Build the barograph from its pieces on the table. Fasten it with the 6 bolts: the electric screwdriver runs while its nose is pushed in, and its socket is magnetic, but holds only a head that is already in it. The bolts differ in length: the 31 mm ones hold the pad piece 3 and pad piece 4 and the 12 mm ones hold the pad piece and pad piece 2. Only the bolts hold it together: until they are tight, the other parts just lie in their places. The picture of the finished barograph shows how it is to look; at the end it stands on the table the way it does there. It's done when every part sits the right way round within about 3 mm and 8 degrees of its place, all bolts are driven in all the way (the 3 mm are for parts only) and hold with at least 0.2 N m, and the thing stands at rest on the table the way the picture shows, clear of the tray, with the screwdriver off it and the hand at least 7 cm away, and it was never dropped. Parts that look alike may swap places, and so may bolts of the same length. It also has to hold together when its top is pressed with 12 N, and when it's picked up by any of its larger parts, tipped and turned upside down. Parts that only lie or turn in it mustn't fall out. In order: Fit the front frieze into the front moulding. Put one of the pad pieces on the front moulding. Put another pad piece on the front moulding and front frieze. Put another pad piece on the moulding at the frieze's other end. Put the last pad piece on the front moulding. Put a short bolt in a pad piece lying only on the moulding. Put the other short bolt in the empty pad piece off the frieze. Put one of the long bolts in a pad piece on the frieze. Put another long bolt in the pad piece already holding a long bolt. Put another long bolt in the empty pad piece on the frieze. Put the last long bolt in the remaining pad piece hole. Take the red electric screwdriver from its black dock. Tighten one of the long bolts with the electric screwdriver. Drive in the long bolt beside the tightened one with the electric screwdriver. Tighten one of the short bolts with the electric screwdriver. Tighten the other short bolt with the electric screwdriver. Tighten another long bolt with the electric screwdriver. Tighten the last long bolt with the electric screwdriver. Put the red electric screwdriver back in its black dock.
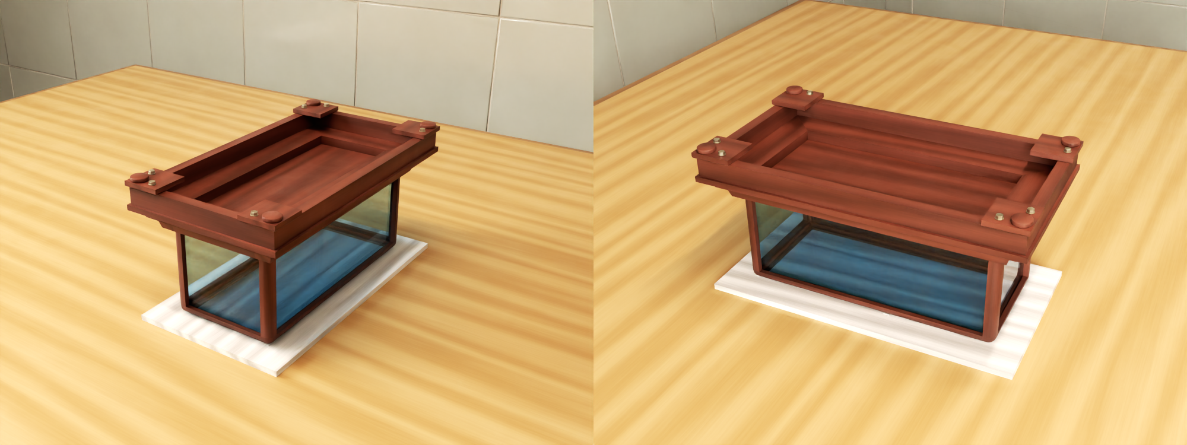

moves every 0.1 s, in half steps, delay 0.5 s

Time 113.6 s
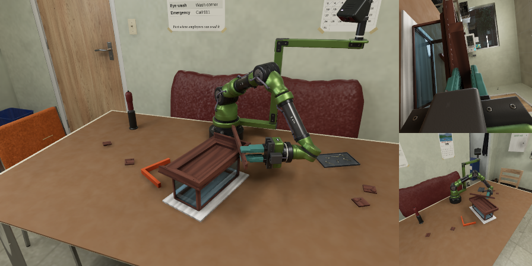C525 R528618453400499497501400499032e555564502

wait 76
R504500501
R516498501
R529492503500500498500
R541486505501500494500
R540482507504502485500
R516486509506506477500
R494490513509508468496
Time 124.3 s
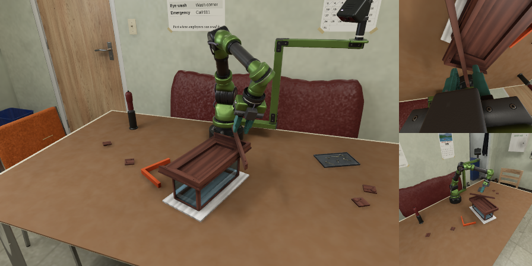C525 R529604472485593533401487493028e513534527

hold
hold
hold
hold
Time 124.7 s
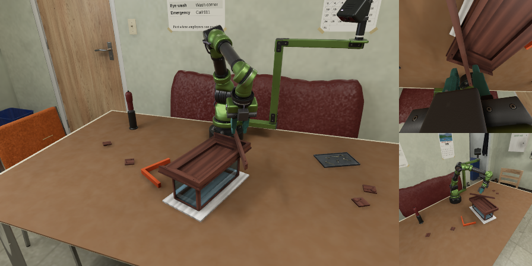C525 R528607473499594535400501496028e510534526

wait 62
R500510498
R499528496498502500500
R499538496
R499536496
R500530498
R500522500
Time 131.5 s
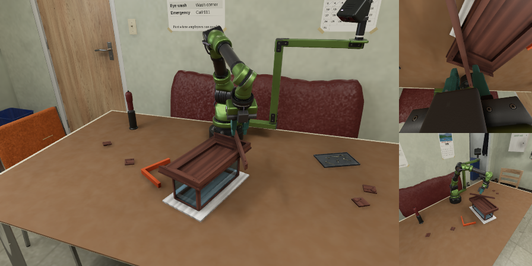C525 R528608473499594535400500496028e510535526

R500512500
hold
hold
R502500500500500500472
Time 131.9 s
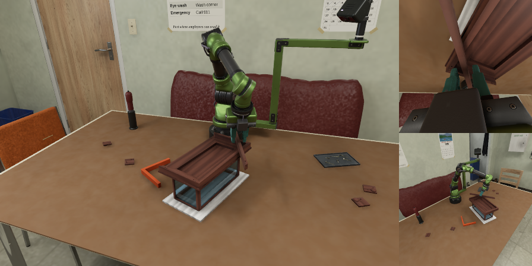C525 R528617472499594534400500497028e509536523

hold
R500500500
hold
hold
hold
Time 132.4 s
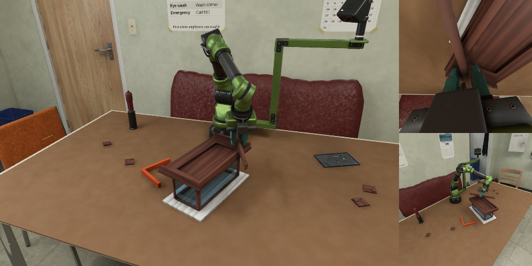C525 R528618472499594534400500497028e508537523

hold
R500494500
R500486502
R500480502
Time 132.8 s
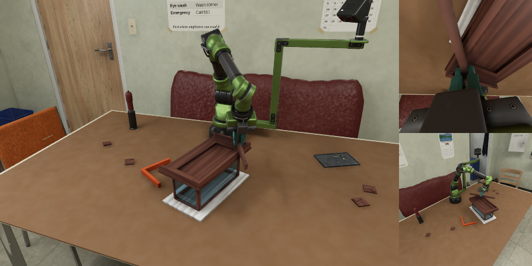C525 R528618472499594534400500497010e508537523

R500478502
R502484502
hold
R500500500
hold
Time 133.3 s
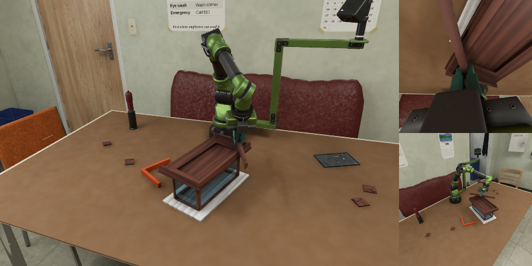C525 R528615473499594534400500497010e509536524

hold
hold
R486500500500506500500
R464500500500518500500
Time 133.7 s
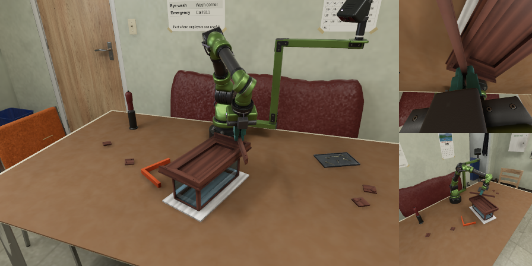C525 R528613473499594534400500497010e509535525

R442500504500528500500e476498514
R426500509500534500500
R420500510500536500500
R420500506500536500500
R419500504500536500500
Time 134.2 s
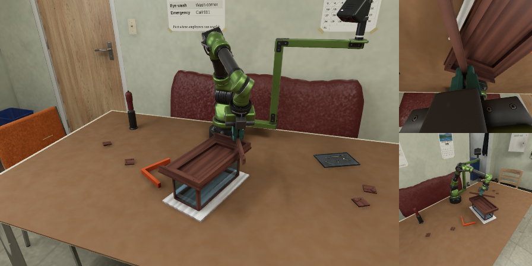C525 R525613473501594534400500503010e508535526

R420498506500536500500
R419498504500536500500
R419500502502536500500
R437512499502528502500
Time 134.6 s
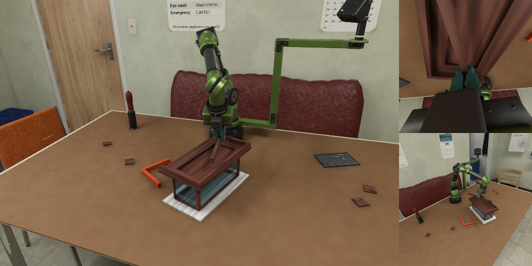C525 R508613474511594532405500530010e503535530

R467530496500516502500
R491536495
R500530498500502500500
R502518498
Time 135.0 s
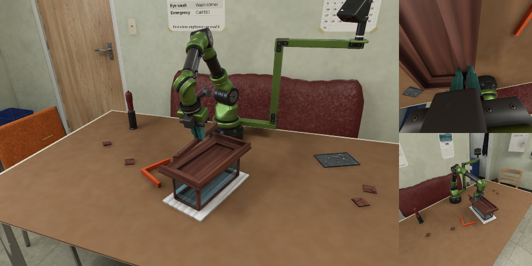C525 R488613475520594529418500557010e497537530

hold
hold
R502500500
hold
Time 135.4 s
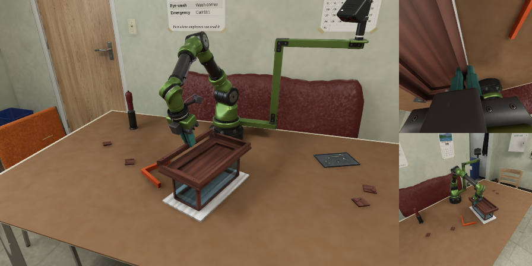C525 R486620474521594528421500561010e494539528

hold
hold
hold
hold
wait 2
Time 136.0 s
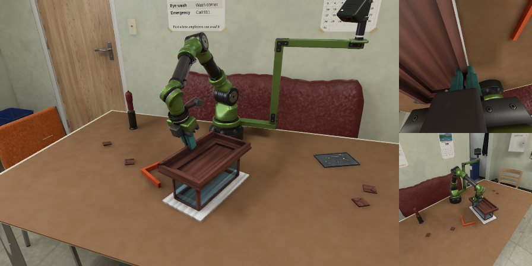C525 R486621474521594528421500561010e494539528

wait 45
R504504497
R507508495498500500500
R508506497
hold
hold
hold
hold
hold
R500504500
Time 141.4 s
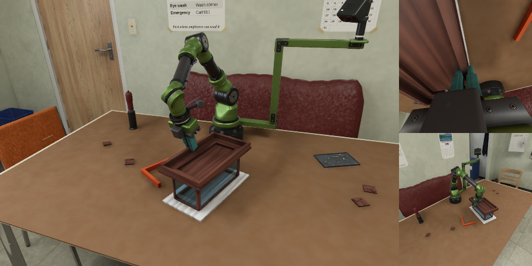C525 R487622473521594527421500561010e494539528

R500508500
hold
R500504500
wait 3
R500504500500500500519
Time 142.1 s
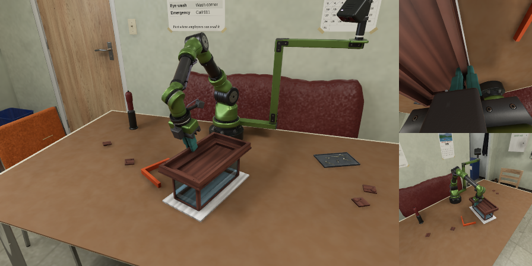C525 R487622473521594527421500561010e494540528

hold
hold
hold
hold
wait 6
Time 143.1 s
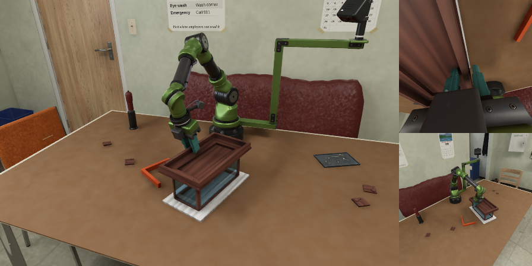C525 R487623473521594527421500561029e493540527

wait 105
R500490498
R500478498500500500526
R510466496498498502500
R525460492496496503500
R552472483495490507500
R576492473492486510500
R590502468488484512500
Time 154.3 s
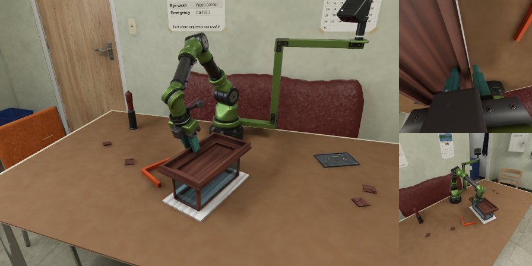C525 R487621473521594527421500561029e494539528

R594504468488482512500
R596502469488482510500
R599500473486484511500
R597502473486484511500
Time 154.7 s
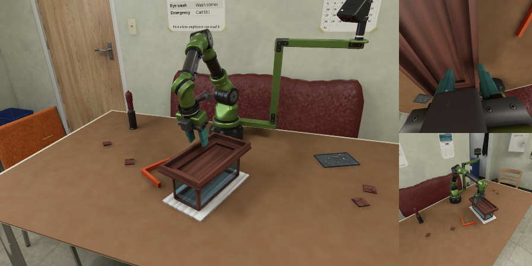C525 R498615469515596524417499556055e500536529

R595504472485482509500
R596506469485482507500
R600506467485484507500
R600508467483484505500
